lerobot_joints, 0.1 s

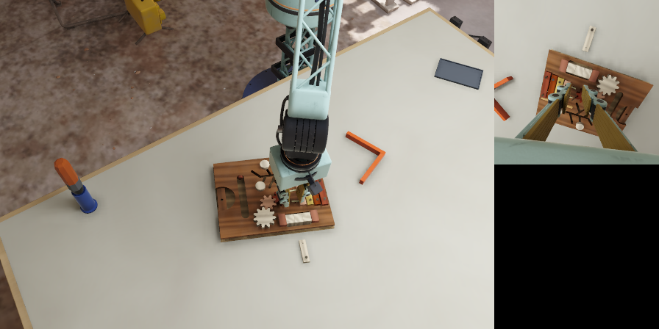R joints 40 65 85 -1 37 -24, 673 -536 76, -9 7 -99, -26 -96 -5, 30. Torso joints 295. Base. Camera 1098 -937 1103, -47 29 -83, 54 84 -1
{"j1.pos": 39.7, "j2.pos": 64.9, "j3.pos": 85.3, "j4.pos": -0.6, "j5.pos": 37.2, "j6.pos": -24.5, "grip.pos": 17, "t1.pos": 295.0, "forward.pos": 0.0, "left.pos": 0.0, "turn_left.pos": 0.0}

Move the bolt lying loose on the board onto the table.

{"j1.pos": 39.9, "j2.pos": 64.6, "j3.pos": 86.4, "j4.pos": -0.7, "j5.pos": 37.8, "j6.pos": -15.7, "grip.pos": 17, "t1.pos": 295.0, "forward.pos": 0.0, "left.pos": 0.0, "turn_left.pos": 0.0}
